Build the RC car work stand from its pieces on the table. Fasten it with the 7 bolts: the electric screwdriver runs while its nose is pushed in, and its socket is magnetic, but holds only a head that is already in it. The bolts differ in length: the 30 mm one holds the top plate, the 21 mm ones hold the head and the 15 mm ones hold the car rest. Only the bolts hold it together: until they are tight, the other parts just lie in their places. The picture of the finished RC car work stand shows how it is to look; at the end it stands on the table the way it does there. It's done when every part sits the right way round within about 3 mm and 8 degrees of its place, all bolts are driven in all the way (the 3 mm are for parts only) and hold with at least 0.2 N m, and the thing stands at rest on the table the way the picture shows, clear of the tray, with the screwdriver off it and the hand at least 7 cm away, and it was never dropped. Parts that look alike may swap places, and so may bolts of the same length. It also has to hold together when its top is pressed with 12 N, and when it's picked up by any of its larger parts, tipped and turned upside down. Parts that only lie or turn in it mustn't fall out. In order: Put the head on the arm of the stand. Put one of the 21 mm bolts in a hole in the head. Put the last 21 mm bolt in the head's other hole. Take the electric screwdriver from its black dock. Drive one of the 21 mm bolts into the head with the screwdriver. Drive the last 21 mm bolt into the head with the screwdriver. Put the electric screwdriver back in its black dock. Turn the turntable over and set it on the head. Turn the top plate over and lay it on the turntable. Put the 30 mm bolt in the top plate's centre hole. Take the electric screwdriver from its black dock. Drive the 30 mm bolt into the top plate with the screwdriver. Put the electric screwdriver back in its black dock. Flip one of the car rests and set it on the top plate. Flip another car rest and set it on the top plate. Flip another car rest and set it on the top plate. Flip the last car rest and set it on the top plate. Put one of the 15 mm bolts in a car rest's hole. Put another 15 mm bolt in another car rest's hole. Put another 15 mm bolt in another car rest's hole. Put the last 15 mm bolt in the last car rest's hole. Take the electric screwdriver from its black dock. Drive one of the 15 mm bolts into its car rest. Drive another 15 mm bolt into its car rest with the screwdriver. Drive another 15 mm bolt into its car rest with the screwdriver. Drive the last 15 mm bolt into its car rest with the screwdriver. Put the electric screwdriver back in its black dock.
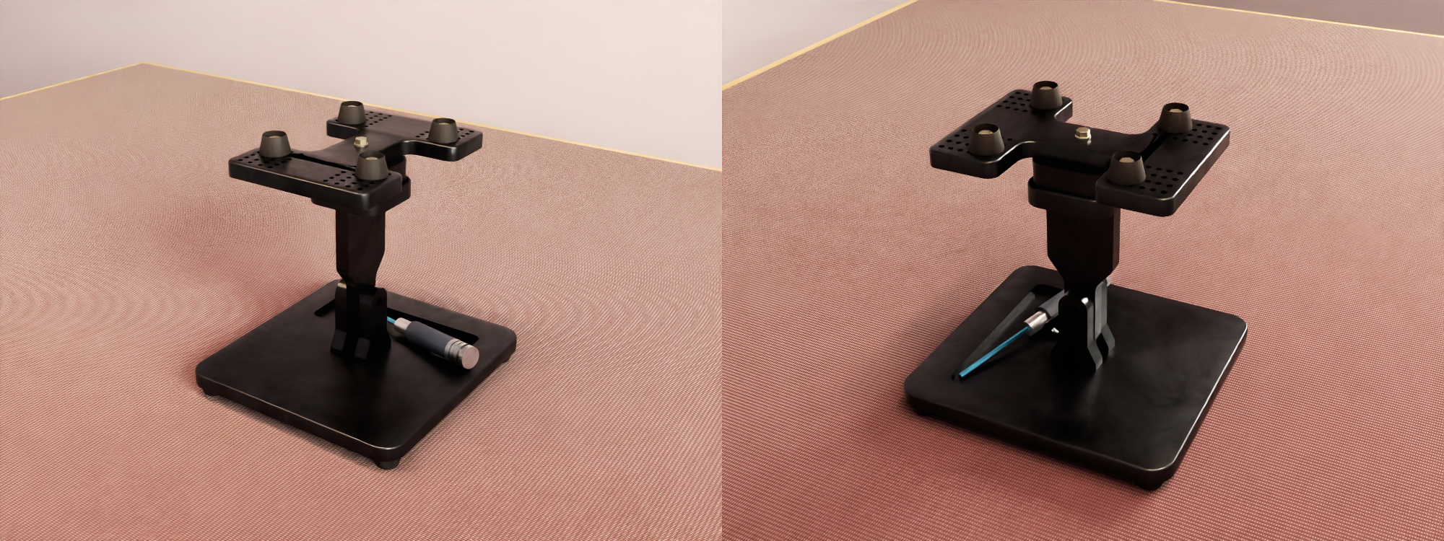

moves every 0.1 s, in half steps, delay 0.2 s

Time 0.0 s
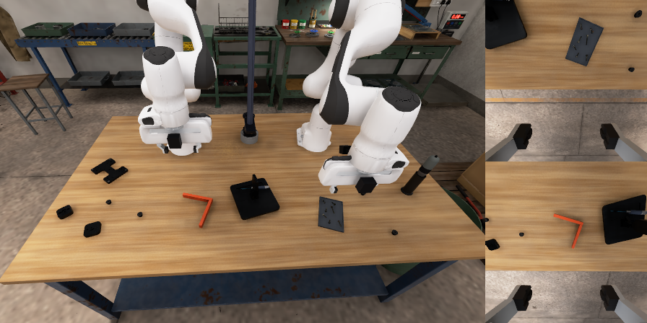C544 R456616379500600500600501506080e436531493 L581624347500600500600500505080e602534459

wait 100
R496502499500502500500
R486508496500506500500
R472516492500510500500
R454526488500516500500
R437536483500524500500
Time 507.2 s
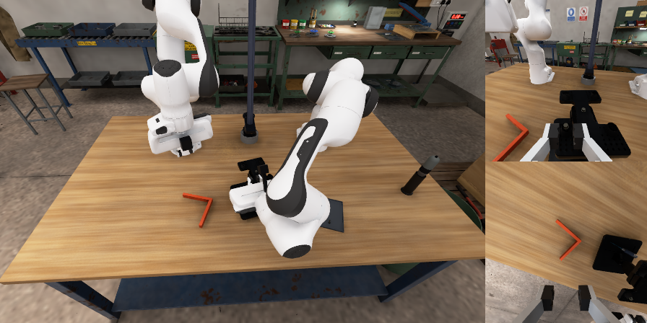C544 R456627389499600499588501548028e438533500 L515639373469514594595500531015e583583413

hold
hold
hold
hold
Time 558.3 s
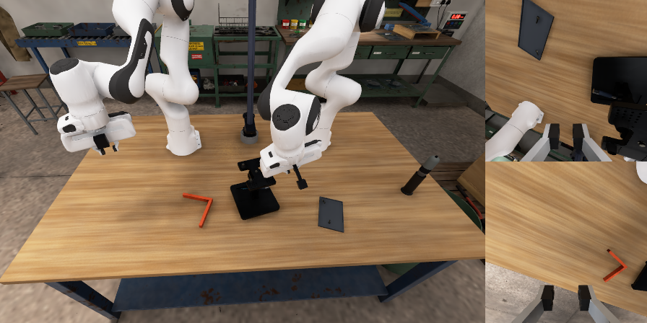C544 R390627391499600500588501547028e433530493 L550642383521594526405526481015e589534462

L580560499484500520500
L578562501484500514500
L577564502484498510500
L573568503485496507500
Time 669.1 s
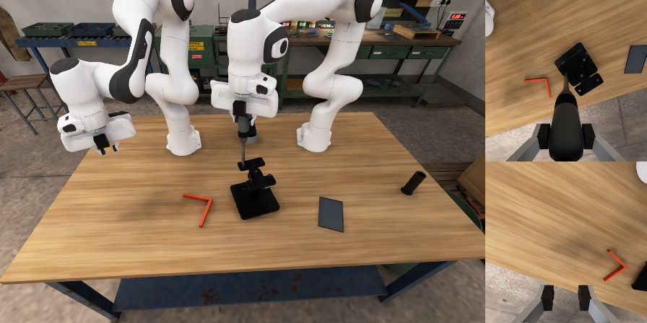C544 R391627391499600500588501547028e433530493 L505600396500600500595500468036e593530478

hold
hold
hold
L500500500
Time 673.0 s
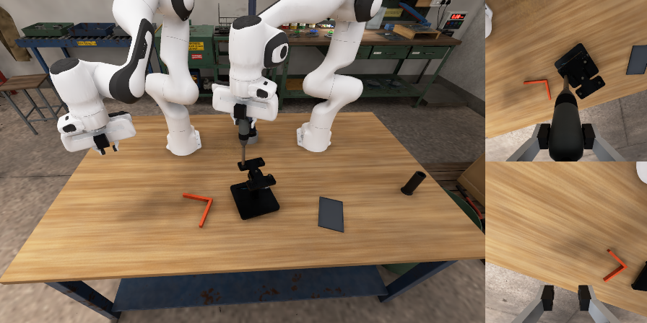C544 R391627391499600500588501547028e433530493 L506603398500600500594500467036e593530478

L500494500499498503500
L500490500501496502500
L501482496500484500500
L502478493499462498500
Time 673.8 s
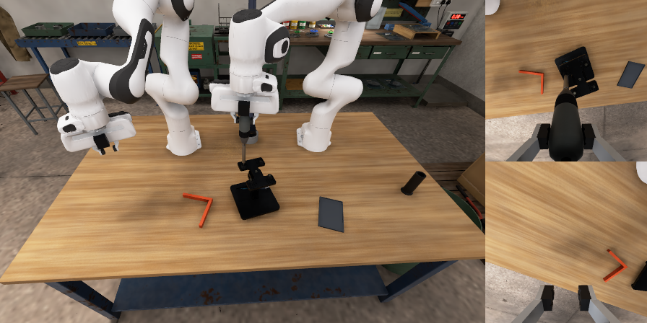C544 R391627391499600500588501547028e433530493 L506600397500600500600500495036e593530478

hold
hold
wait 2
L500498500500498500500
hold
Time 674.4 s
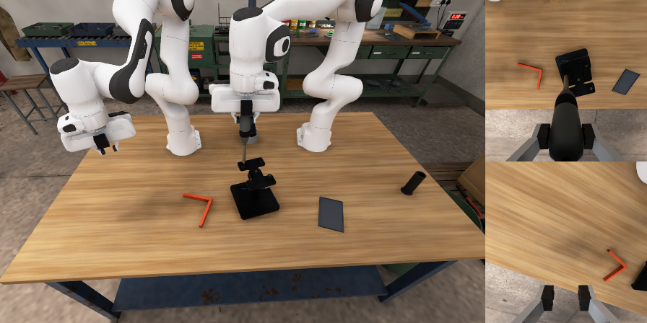C544 R391627391499600500588501547028e433530493 L506599396500600500600500505036e593530478

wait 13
L499500503
L497504505
L499510509
L499514511
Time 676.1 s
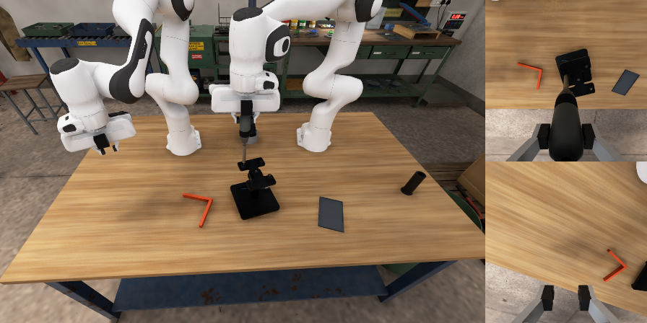C544 R391627391499600500588501547028e433530493 L506599396500600500600500505036e593530478

L499512509
L499508504
hold
hold
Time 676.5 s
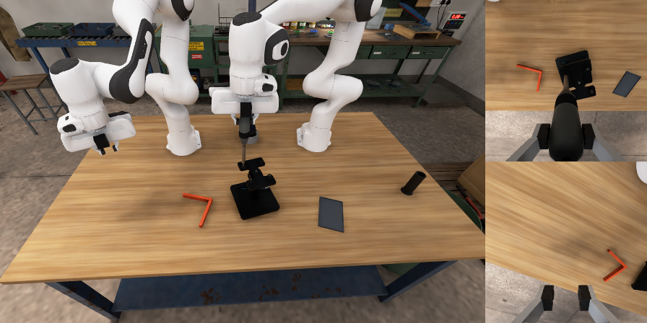C544 R391627391499600500588501547028e433530493 L506601398500600500600500505036e593530479

hold
hold
hold
hold
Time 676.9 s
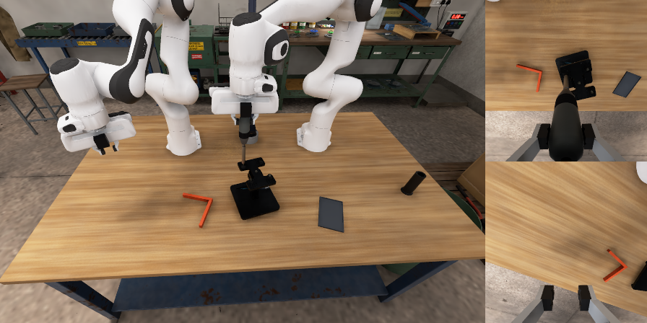C544 R391627391499600500588501547028e433530493 L506602398500600500600500505036e593530479

hold
hold
hold
hold
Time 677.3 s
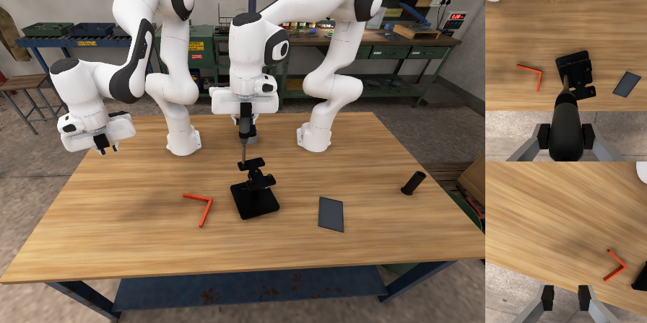C544 R391627391499600500588501547028e433530493 L506602398500600500600500505036e593530479

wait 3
L500504500
L500506500
L500508500
L500508500
L500506500
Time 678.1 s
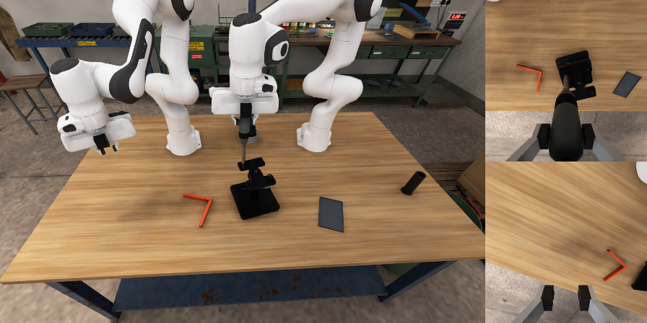C544 R391627391499600500588501547028e433530493 L506602398500600500600500505036e593530479

hold
hold
hold
L500498500
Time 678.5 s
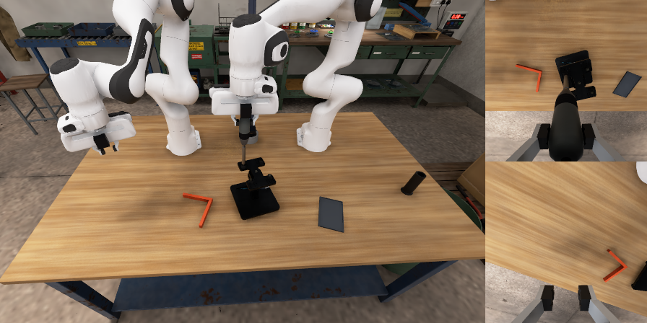C544 R391627391499600500588501547028e433530493 L506603398500600500600500505036e593530479

L500500500
L500504500
hold
L500502500
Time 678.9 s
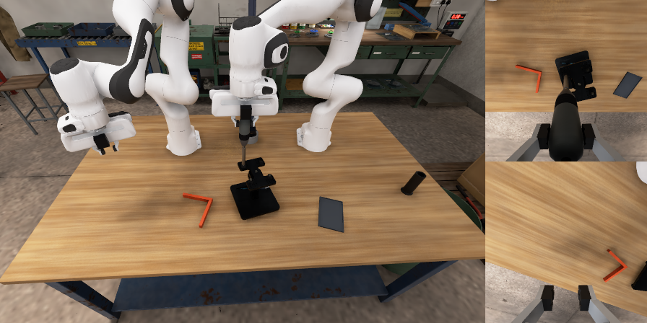C544 R391627391499600500588501547028e433530493 L506604398500600500600500505036e593530479

hold
hold
hold
hold
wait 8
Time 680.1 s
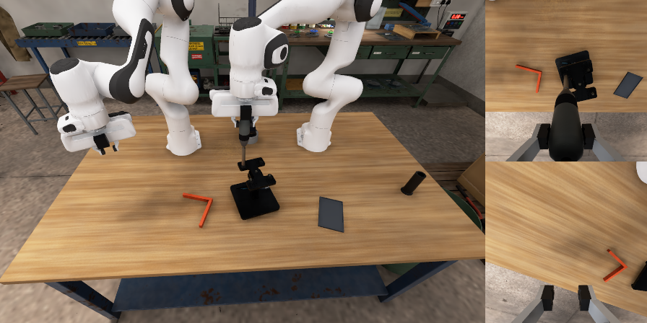C544 R391627391499600500588501547028e433530493 L506604398500600500600500505036e593530479

hold
hold
L500502500
L500506500
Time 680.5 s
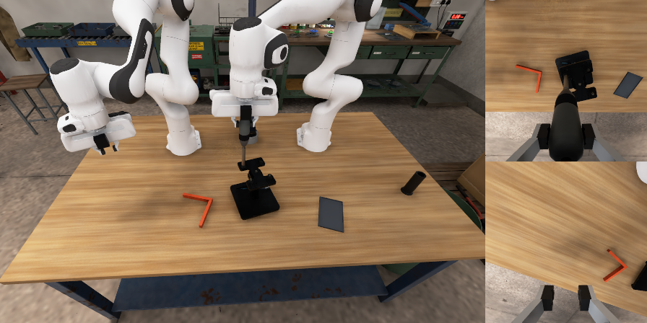C544 R391627391499600500588501547028e433530493 L506604398500600500600500505036e593530479

L500510500
L500510500
L500510500
L500510500
L500510500
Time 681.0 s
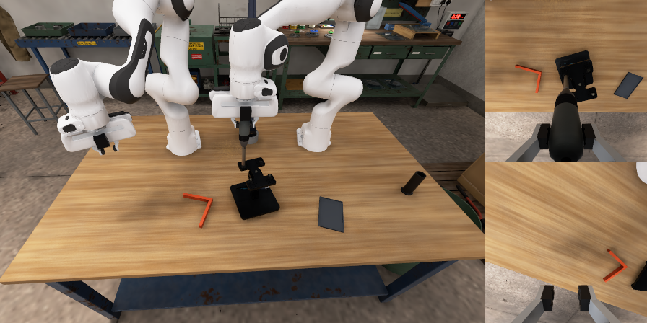C544 R391627391499600500588501547028e433530493 L506605398500600500600500505036e593530478

L500510500
L500512500
hold
L500512500
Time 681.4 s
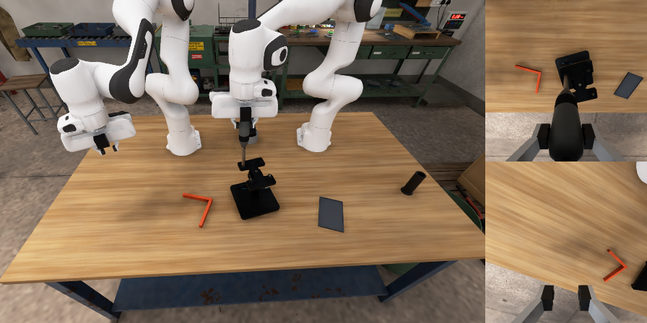C544 R391627391499600500588501547028e433530493 L506605398500600500600500506036e593530478

hold
hold
L502512499
hold
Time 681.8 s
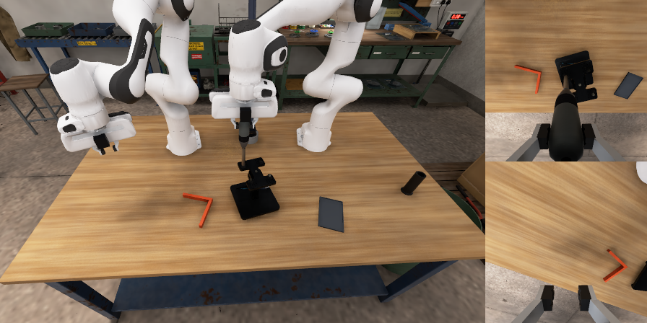C544 R391627391499600500588501547028e433530493 L506605398500600500600500506036e593530478

hold
L501512502
hold
L500512500
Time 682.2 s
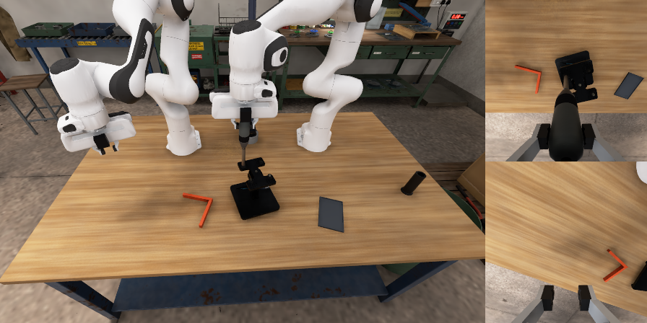C544 R391627391499600500588501547028e433530493 L506606398500600500600500505036e593530478

hold
hold
hold
hold
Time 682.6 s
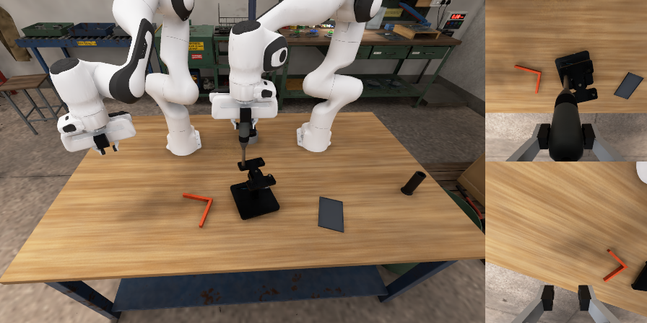C544 R391627391499600500588501547028e433530493 L506606398500600500600500506036e592530478

L500512500
hold
L500514500
hold
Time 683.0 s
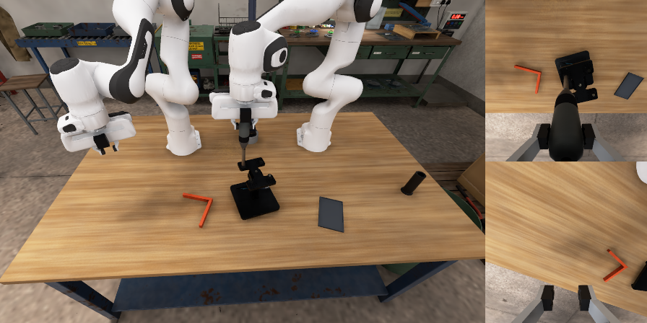C544 R391627391499600500588501547028e433530493 L506606398500600500600500506036e592530478

hold
L503514501
hold
hold
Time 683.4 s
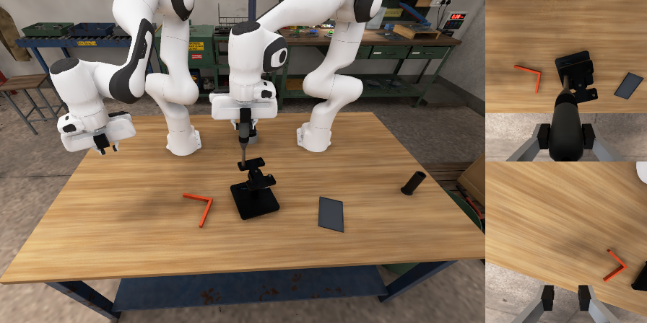C544 R391627391499600500588501547028e433530493 L506606398501600500600499506036e592530478

L500514500
hold
hold
hold
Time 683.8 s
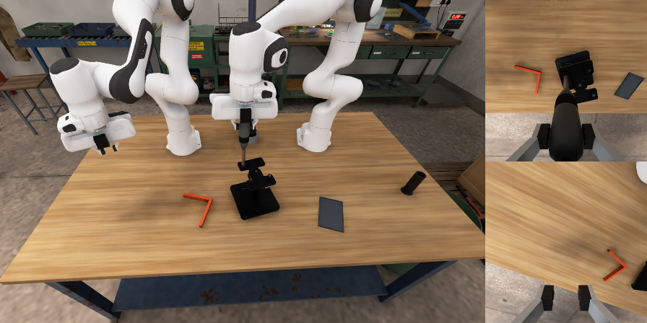C544 R391627391499600500588501547028e433530493 L506606398500600500600500506036e593530478

hold
hold
hold
hold
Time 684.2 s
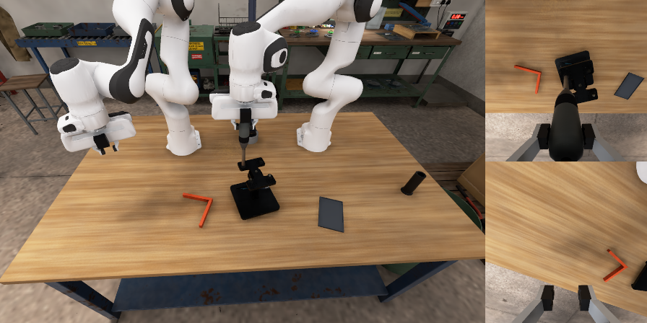C544 R391627391499600500588501547028e433530493 L506606398500600500600500506036e592530478

hold
L502514499
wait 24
L500516500
hold
hold
hold
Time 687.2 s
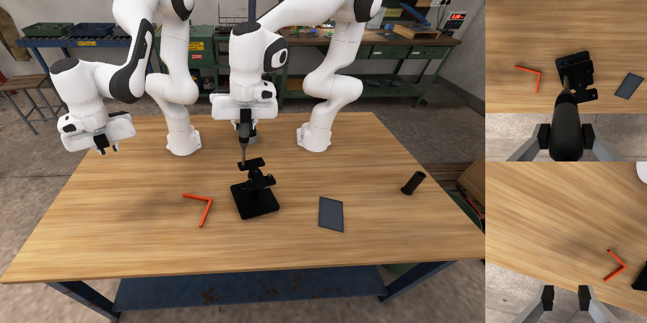C544 R391627391499600500588501547028e433530493 L506606398500600500600500506036e592530478

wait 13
L502510499
L502504499
L500494500
L500484500
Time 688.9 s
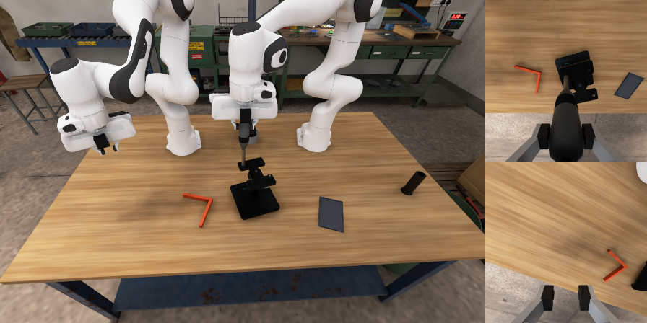C544 R391627391499600500588501547028e433530493 L506606398500600500600500505036e592530478

L501474496
L503460489
L508456474
L514464459
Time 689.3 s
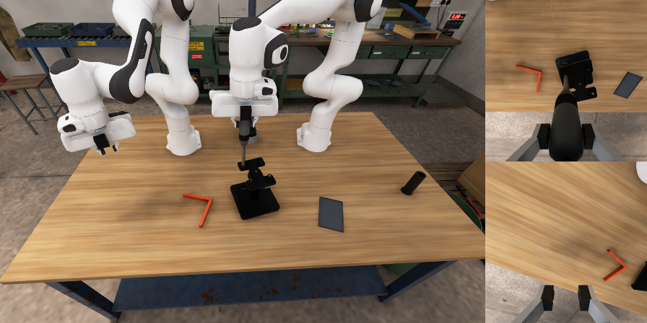C544 R391627391499600500588501547028e433530493 L506604398500600500600500505036e593530478

L519476443
L521488432
L521500432
L518508441
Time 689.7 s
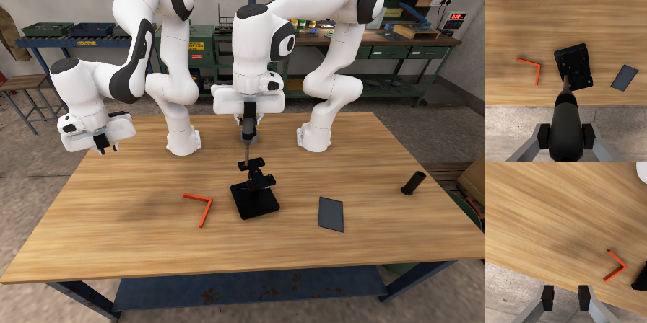C544 R391627391499600500588501547028e434530493 L509596388500600500600500505036e592531475

L512512460
L509514476
L504508488
hold
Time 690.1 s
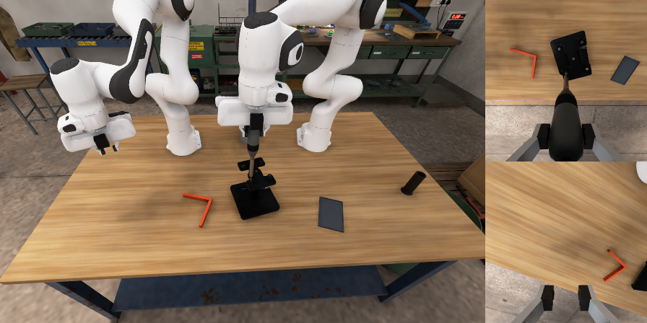C544 R391627391499600500588501547028e434530493 L513598377500600500600500505036e591532467

hold
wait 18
L499500503
L498502507
L497506509
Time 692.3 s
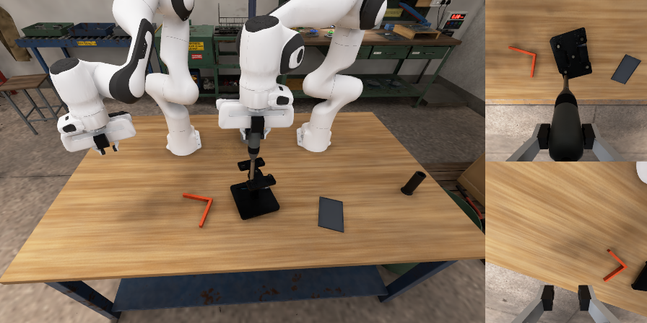C544 R391627391499600500588501547028e433530493 L513599376500600500600500505036e591533466

L497508511
L499510511
L500508506
L499504503
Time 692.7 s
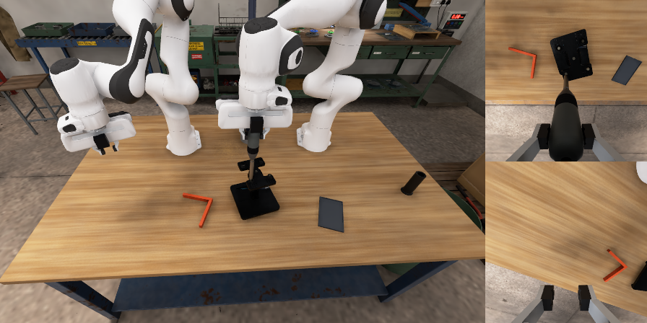C544 R391627391499600500588501547028e433530493 L512601378500600500600500506036e591532467

hold
hold
hold
hold
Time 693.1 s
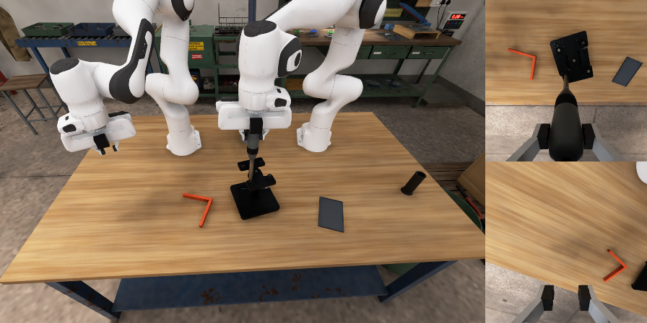C544 R391627391499600500588501547028e433530493 L512602379500600500600500505036e591532468

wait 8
L500500500
L500502500
hold
hold
L500500500
hold
L500502500
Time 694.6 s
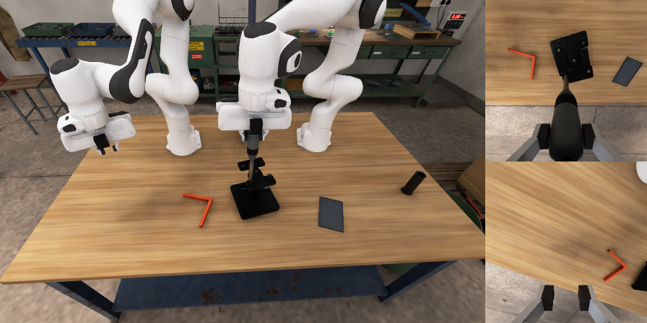C544 R391627391499600500588501547028e433530493 L512603379500600500600500505036e591532468

hold
hold
L500500500
hold
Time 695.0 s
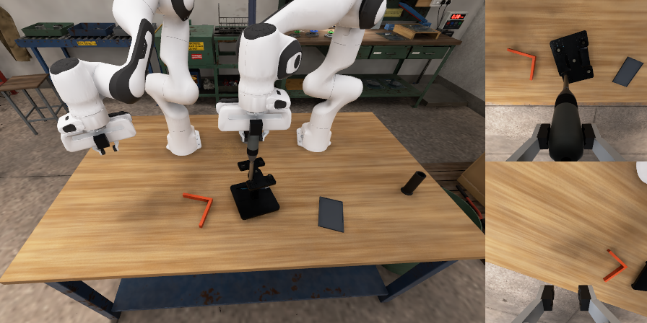C544 R391627391499600500588501547028e433530493 L512603379500600500600500505036e591532468

L500500500
hold
hold
hold
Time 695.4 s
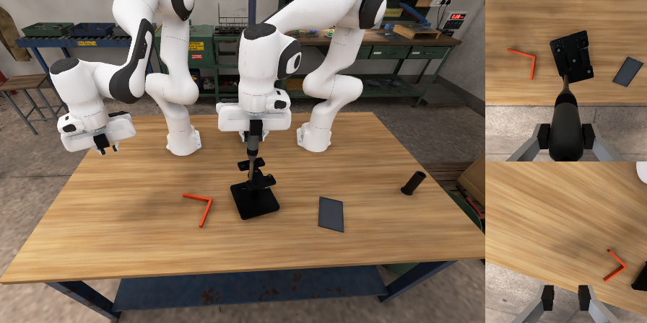C544 R391627391499600500588501547028e433530493 L512603379500600500600500505036e591532467

hold
hold
hold
hold
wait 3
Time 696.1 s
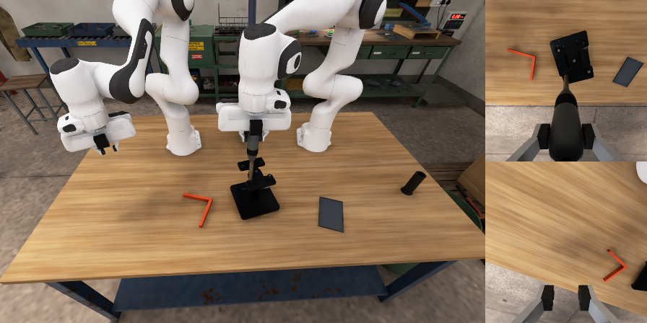C544 R391627391499600500588501547028e433530493 L512603379500600500600500505036e591532468

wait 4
L502502499
L503502497
L503500497
hold
L502500499497500499500
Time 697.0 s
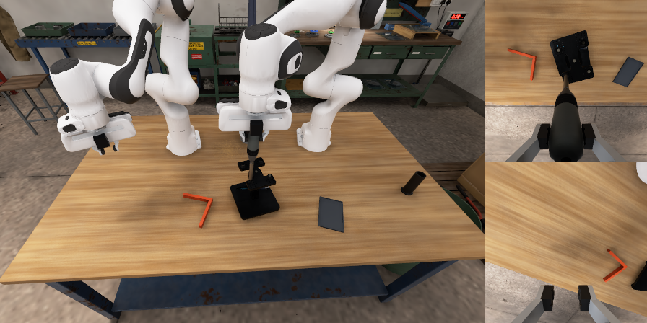C544 R391627391499600500588501547028e433530493 L512603378500600500600500505036e591532468

hold
hold
hold
hold
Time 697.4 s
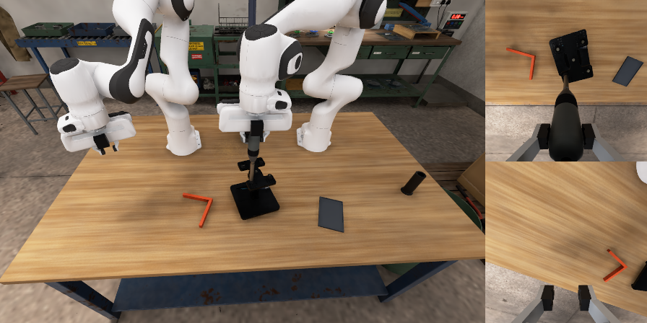C544 R391627391499600500588501547028e433530493 L513604378500600500600500505036e591532468

hold
hold
hold
hold
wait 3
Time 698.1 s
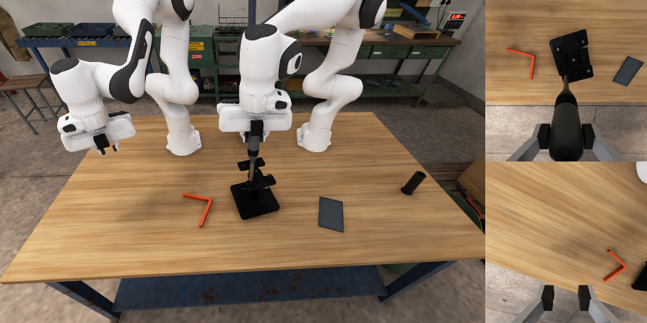C544 R391627391499600500588501547028e433530493 L513604378500600499600500505036e591532468

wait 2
L500500500
L500504500
L500506500
L500506500
hold
L500506500
L500508500
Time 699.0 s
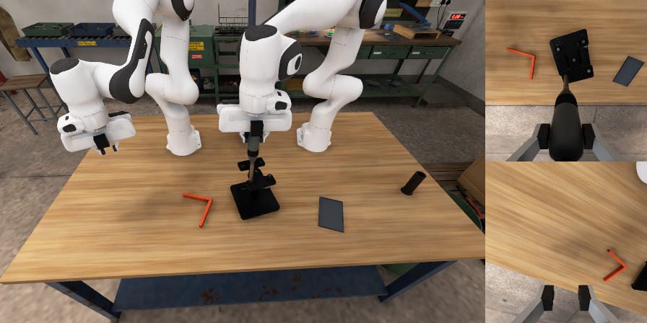C544 R391627391499600500588501547028e433530493 L513604378500600499600500505036e591532468

hold
hold
hold
L501508502
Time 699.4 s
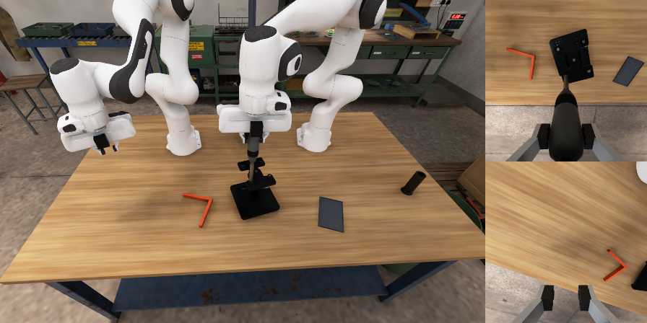C544 R391627391499600500588501547028e433530493 L513604378500600500600500505036e591532467

hold
hold
hold
hold
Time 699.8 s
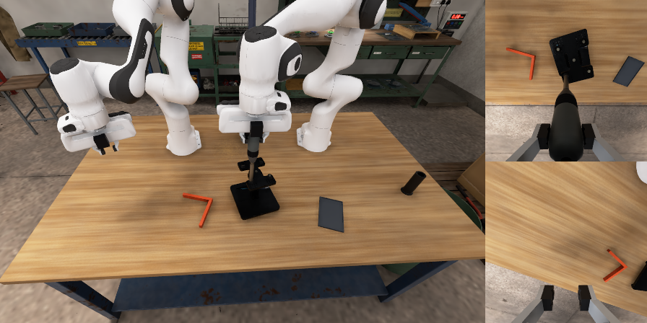C544 R391627391499600500588501547028e433530493 L513605378500600499600500505036e591532468

L502508499
hold
hold
hold
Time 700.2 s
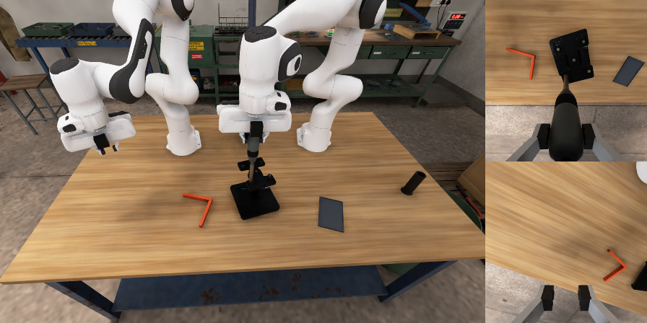C544 R391627391499600500588501547028e433530493 L513605378500600499600500505036e591532468

hold
hold
hold
L500508500
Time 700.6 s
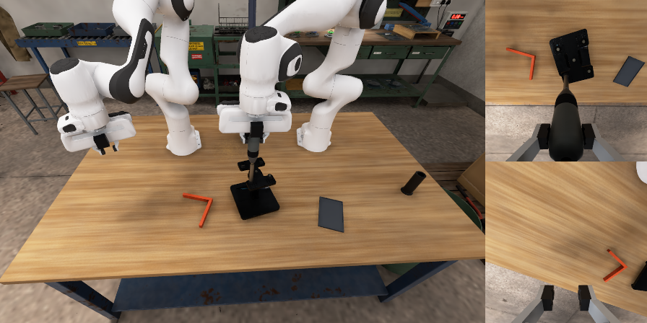C544 R391627391499600500588501547028e433530493 L513605378500600499600500505036e591532467

hold
L500510500
hold
hold
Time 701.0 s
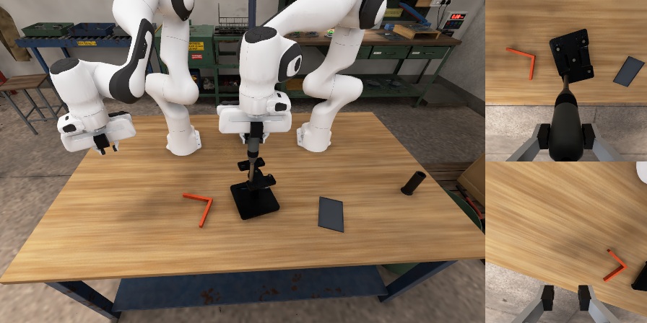C544 R391627391499600500588501547028e433530493 L513605378500600500600500505036e591532467

hold
hold
hold
hold
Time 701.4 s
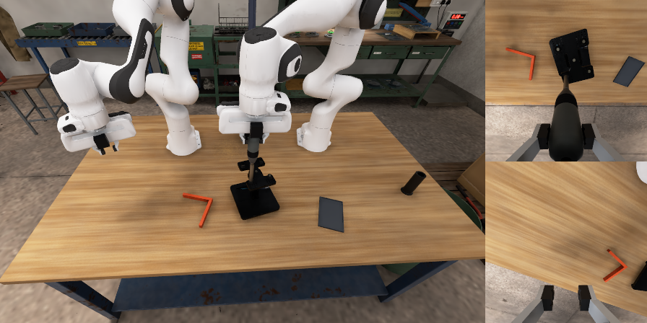C544 R391627391499600500588501547028e433530493 L513605378500600500600500505036e591532467

hold
hold
L501508502
hold
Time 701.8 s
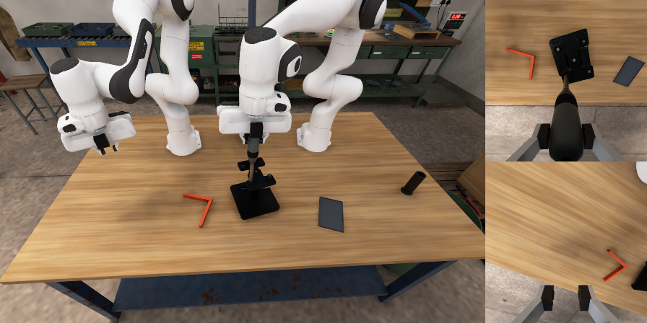C544 R391627391499600500588501547028e433530493 L513605378500600500600500505036e591532467

L500510500
hold
hold
L503508501
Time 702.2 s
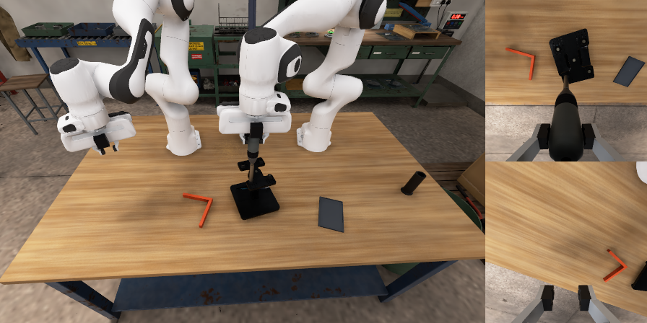C544 R391627391499600500588501547028e433530493 L513605378500600499600500505036e591532467

L503510501
hold
hold
L500510500
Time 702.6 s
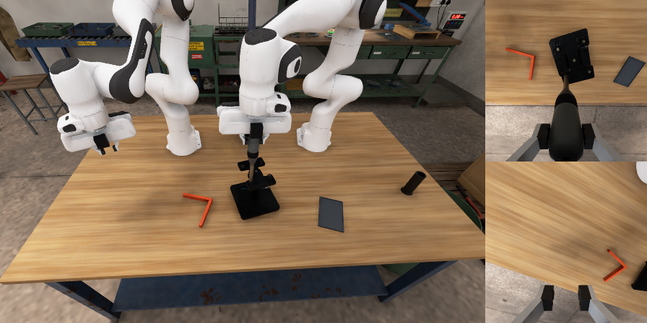C544 R391627391499600500588501547028e433530493 L513606378500600499600500505036e591532467

hold
hold
L501510502
hold
